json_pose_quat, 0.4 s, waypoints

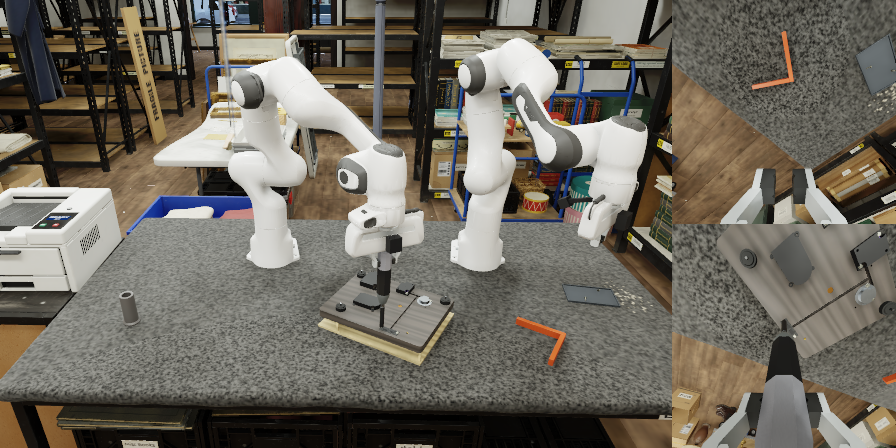R 518 -3 263, 4 1 -100, -42 91 0, 32. L 520 500 331, 0 0 -100, -71 71 0, 13. Camera 1585 -92 879, -90 -3 -44, -3 100 0
{"right": {"position": [0.518, -0.003, 0.263], "rotation": [0.022, -0.217, 0.976, 0.002], "gripper": 0.032}, "left": {"position": [0.520, 0.500, 0.331], "rotation": [0.000, -0.384, 0.923, 0.000], "gripper": 0.013}}

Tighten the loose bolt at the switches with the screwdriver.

{"right": {"position": [0.518, -0.003, 0.261], "rotation": [0.018, -0.217, 0.976, 0.004], "gripper": 0.022}, "left": {"position": [0.520, 0.501, 0.331], "rotation": [-0.001, -0.384, 0.923, -0.003]}}
